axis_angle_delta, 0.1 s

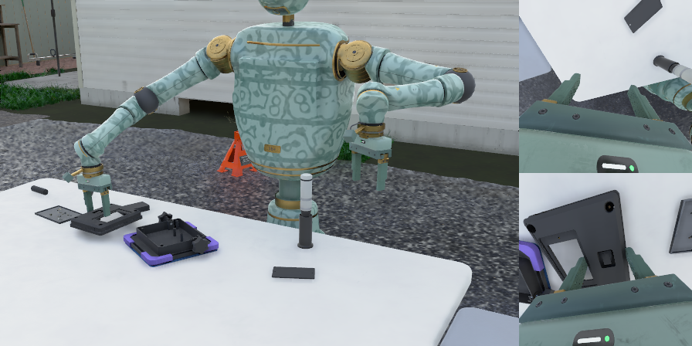R 459 -469 58, 0 8 -100, -9 -99 -8, 70. L 353 397 264, 0 -1 -100, -50 -87 0, 87. Base. Camera 1790 910 742, -83 -48 -29, -50 86 -1

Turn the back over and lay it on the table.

right position: 0.0 0.2 -1.8; rotation: -0.06 -0.67 0.74 0.3; gripper: 5.0
left position: 0.0 0.0 0.0
base: 0.0 0.0 0.0
